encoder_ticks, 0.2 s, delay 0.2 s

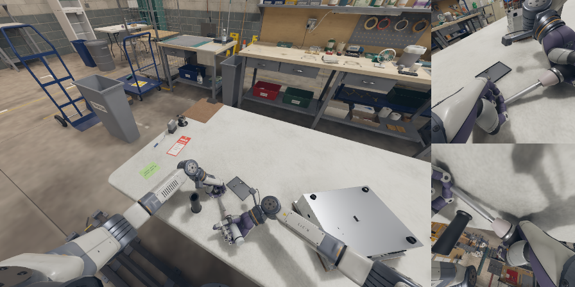R joints 26 30 -63 86 -72 65 -84, 336 40 823, -34 91 22, -26 13 -96, 0, tips 16 42 123, 17 50 125, 6 41 75, -10 39 73, -22 38 70. L joints 25 18 -34 75 67 -68 -35, 493 56 755, -32 -18 -93, -50 86 0, 0, tips 17 -40 105, 19 -54 107, 7 -45 64, -11 -42 57, -22 -41 52. Torso joints 751. Base. Camera 131 12 1467, 71 11 -69, 15 -99 0
2338,2391,1333,3024,1234,2785,1088,0,16,42,123,17,50,125,6,41,75,-10,39,73,-22,38,70,2333,2255,1656,2897,2810,1270,1651,0,17,-40,105,19,-54,107,7,-45,64,-11,-42,57,-22,-41,52,751,0,0,2048

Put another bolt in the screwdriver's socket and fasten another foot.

2340,2393,1332,3024,1236,2793,1080,0,22,72,108,24,17,105,7,41,71,-10,40,66,-21,39,60,2328,2255,1653,2899,2809,1271,1650,0,18,-41,106,20,-50,105,7,-45,64,-11,-42,57,-22,-42,53,751,0,0,2048
